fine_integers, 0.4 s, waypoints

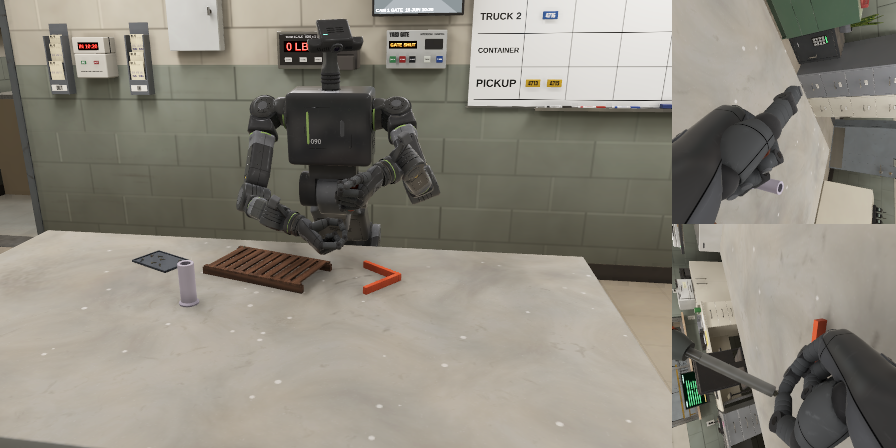R 574 140 135, -13 96 23, 70 25 -67, 0, tips 18 39 106, 19 52 108, 7 45 63, -10 42 56, -22 42 51. L 711 108 295, 22 -97 12, -80 -11 59, 0, tips 68 -94 80, 22 -43 74, 5 -37 69, -11 -36 67, -29 -45 74. Base. Camera 1980 340 618, -94 -16 -31, -16 99 -1
57372,13980,13498,-12122,-6183,-5722,0,1811,3942,10580,1915,5172,10775,681,4532,6284,-1047,4247,5609,-2191,4163,5107,71112,10803,29479,14247,-5235,9417,0,6830,-9364,7986,2160,-4305,7414,455,-3738,6869,-1121,-3586,6729,-2885,-4547,7374,0,0,0

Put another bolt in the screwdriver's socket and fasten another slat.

57508,13973,13657,-12125,-6181,-5729,0,1840,4436,10283,1979,4845,10584,680,4535,6278,-1068,4271,5590,-2148,4145,5112,71101,10797,29523,14291,-5233,9389,0,6476,-9535,8010,2179,-4382,6991,463,-3925,6420,-1124,-3733,6397,-2896,-4620,7327,3,15,-1
